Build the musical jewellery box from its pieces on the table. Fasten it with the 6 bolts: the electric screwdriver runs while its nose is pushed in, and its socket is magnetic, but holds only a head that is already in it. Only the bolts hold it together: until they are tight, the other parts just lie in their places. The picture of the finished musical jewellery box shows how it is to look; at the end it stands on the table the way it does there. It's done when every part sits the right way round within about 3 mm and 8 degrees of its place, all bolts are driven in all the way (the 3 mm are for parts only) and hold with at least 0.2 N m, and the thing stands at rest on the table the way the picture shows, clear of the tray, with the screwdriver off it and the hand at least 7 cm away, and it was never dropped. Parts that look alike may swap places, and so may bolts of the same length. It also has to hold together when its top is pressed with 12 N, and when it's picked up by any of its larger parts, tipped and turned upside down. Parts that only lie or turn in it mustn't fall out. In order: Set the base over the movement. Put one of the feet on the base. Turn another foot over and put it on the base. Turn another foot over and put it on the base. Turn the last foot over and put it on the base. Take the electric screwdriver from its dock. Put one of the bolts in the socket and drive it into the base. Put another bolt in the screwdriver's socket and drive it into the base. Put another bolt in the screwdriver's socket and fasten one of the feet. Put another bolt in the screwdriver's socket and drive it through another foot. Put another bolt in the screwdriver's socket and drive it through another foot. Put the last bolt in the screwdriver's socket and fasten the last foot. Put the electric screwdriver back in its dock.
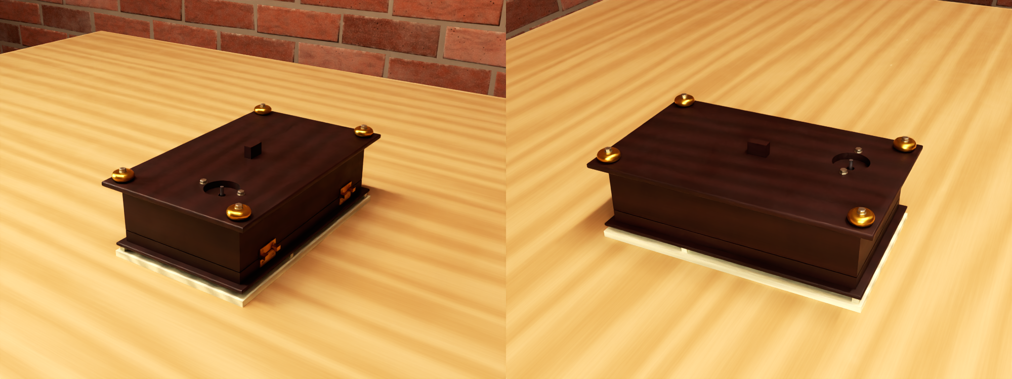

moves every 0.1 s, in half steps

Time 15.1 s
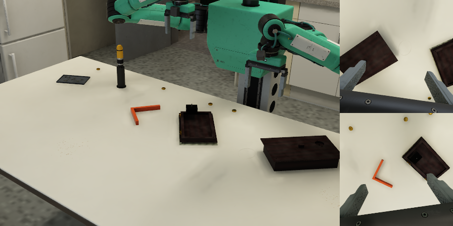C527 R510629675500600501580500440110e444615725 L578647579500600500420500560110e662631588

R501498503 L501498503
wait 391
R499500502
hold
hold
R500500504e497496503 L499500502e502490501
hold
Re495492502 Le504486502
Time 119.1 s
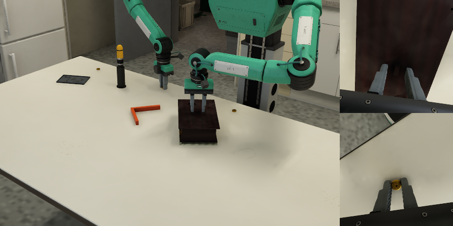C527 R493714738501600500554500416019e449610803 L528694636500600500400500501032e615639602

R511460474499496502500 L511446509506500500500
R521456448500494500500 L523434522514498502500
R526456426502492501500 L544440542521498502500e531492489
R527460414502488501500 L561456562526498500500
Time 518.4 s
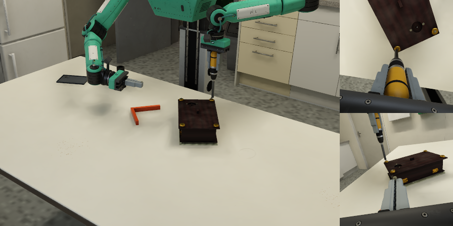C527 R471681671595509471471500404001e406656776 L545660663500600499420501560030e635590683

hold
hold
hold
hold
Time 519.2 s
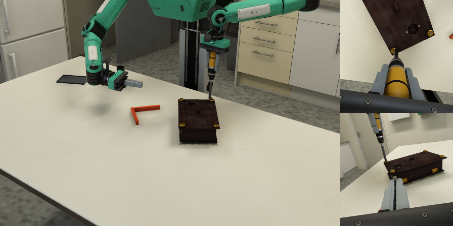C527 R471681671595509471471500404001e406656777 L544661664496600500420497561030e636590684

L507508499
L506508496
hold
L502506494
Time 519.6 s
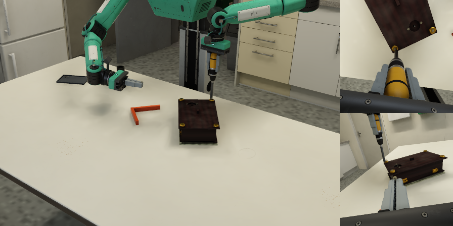C527 R471681671595509471471500404001e406656777 L545661664499600502420498560030e635590683

hold
hold
hold
L495508507
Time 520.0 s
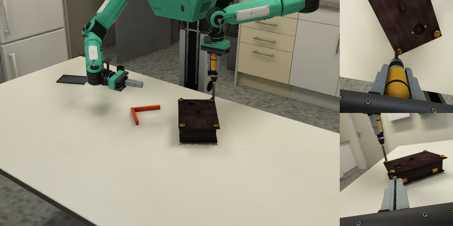C527 R471681670595509471471501404001e406656777 L545662662501600497420503560030e635591682

L495506511
L499506513
hold
hold
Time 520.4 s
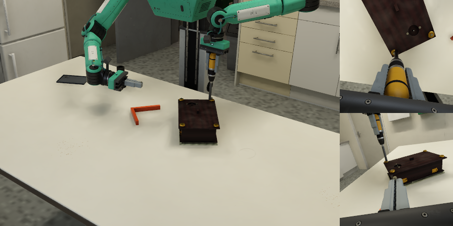C527 R471681671595509471471500404001e406656777 L543662664496600499421497561030e636590684

hold
hold
hold
hold
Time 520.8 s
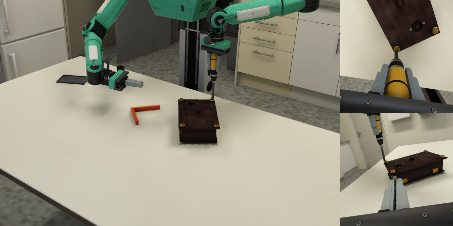C527 R471681671595509471471500404001e406656776 L545662664500600501420499560030e634591683

hold
hold
hold
hold
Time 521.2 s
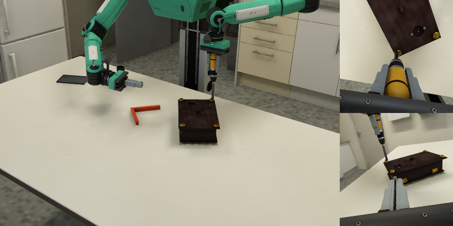C527 R471681670595509471471500404001e406656777 L545662662500600496420502560030e635590683

hold
hold
hold
hold
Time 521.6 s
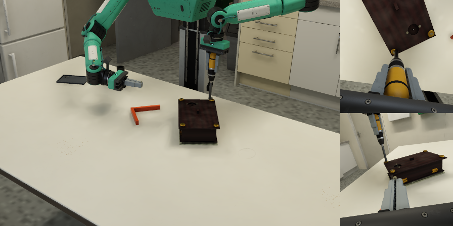C527 R471681671595509471471500404001e406656777 L544662664496600500420497561030e635590684

hold
hold
hold
hold
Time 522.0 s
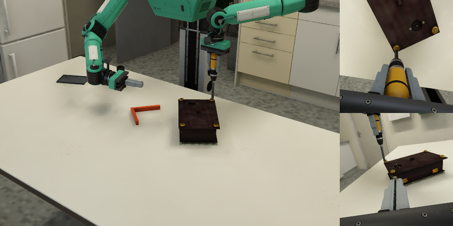C527 R471681671595509471471500404001e406656776 L545662664501600501420500560029e635591683

L496504500497500503490
L494504504498500506490
L493504506500500506490
hold
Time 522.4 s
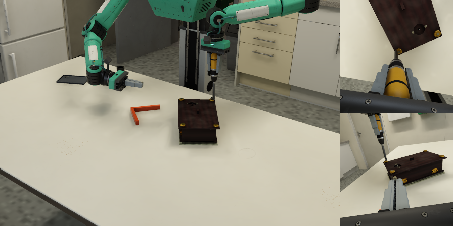C527 R471681670595509471471500404001e406656777 L545662663501600497420503560029e634591682

L496506509505502504490
L499506513507502503490
L502506512508500501490
L504506510509500499490
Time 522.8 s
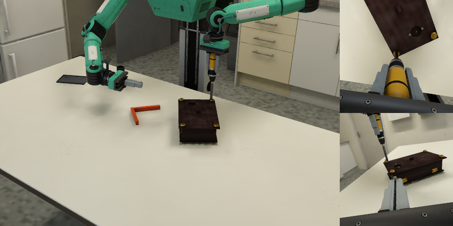C527 R471681670595509471471500404001e406656777 L544662663498600496420501561030e635590683

hold
hold
hold
hold
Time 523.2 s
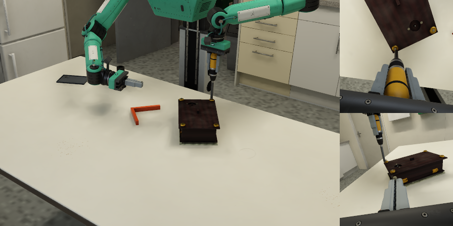C527 R471681671595509471471500404001e406656777 L545662664500600503420498561030e635590683

hold
hold
hold
hold
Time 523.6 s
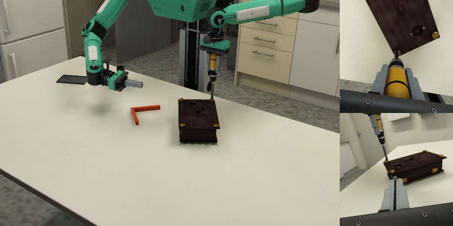C527 R471681670595509471471501404001e406656777 L544662662499600497420501561030e635590683

hold
hold
hold
hold
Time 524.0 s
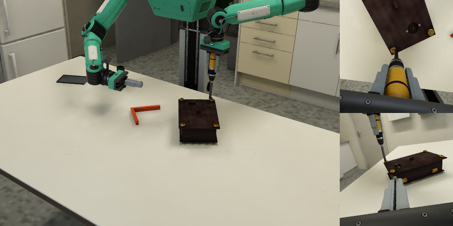C527 R471681671595509471471500404001e406656777 L544662664497600502421496561030e635590683

hold
hold
L495502496
L492496499
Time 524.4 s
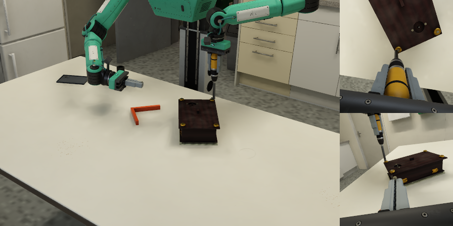C527 R471681670595509471471500404001e406656776 L546662663502600499420502560030e634591682

L491492505
L494488509
L497486512506500502500
L497482512
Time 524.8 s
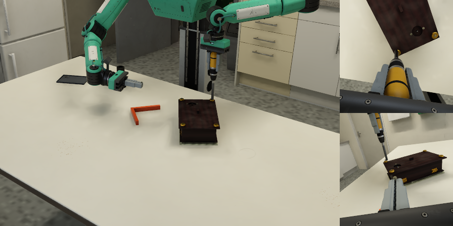C527 R471681670595509471471501404001e406656777 L545660662500600497420502560030e635590683

L498480510
L499482508
L498486504
L499490502
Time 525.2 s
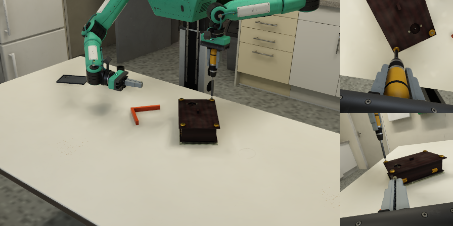C527 R471681671595509471471500404001e406656777 L545657663499600499420500561030e635590683

L501492503
L500494504
hold
hold
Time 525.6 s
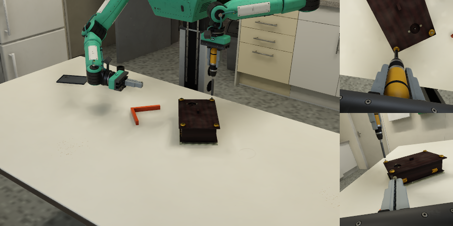C527 R471681670595509471471500404001e406656777 L545656663499600499420500561030e635590684

hold
hold
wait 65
L500500504497500501500
L501502507497500503500
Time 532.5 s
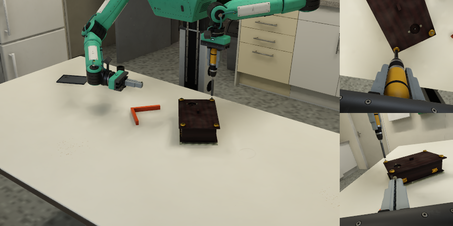C527 R471681670595509471471500404001e406656777 L545657664499600498420500561030e636590684

L501502507
L501502503
L499502502
L499500502
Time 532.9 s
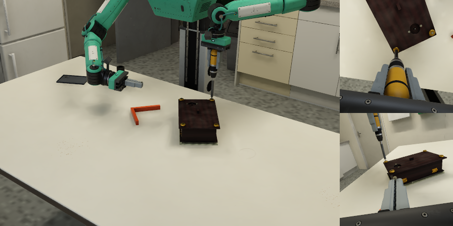C527 R471681670595509471471501404001e406656777 L545658664498600498420500561030e636590684

L499500502
hold
L500500504
hold
